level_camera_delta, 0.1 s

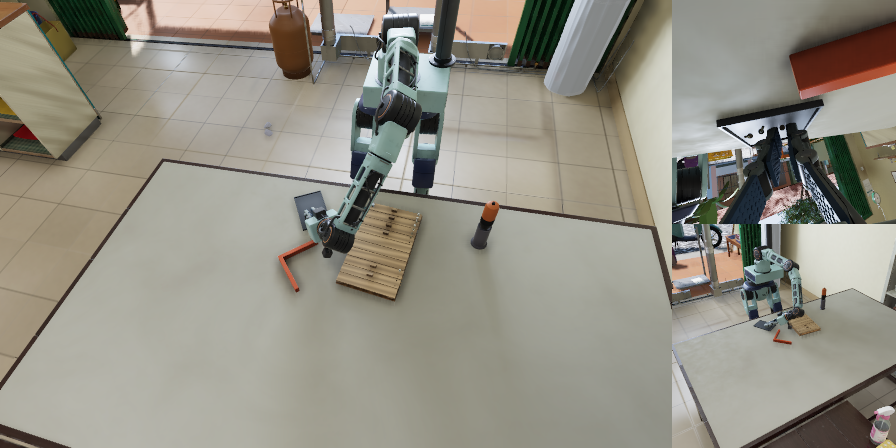R -159 1001 803, -36 55 76, -91 0 -43, 10. Base. Camera 1025, -6 80 60, 100 8 0

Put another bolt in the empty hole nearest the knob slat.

R500501500 B500500500
